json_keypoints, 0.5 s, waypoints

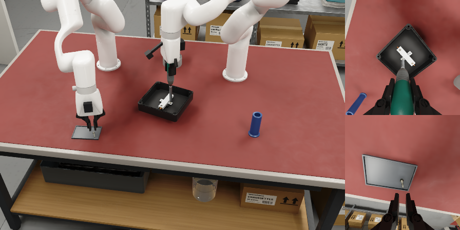R 602 -241 829, 20 7 -98, -29 96 1, 13. L 391 50 992, 1 -1 -100, -87 -50 -1, 30. Camera 1718 254 1869, -76 -11 -64, -15 99 0
{"right": {"points": [578.8, -249.1, 946.8, 607.4, -256.9, 829.3, 597.6, -225.0, 829.6]}, "left": {"points": [389.7, 51.2, 1111.9, 369.6, 37.7, 991.8, 412.8, 62.6, 992.1]}}

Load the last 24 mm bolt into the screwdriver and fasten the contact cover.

{"right": {"points": [579.4, -247.4, 923.7, 608.1, -256.3, 806.3, 598.3, -224.4, 806.2]}, "left": {"points": [389.8, 51.0, 1112.7, 382.4, 45.0, 992.7, 399.9, 55.1, 992.8]}}
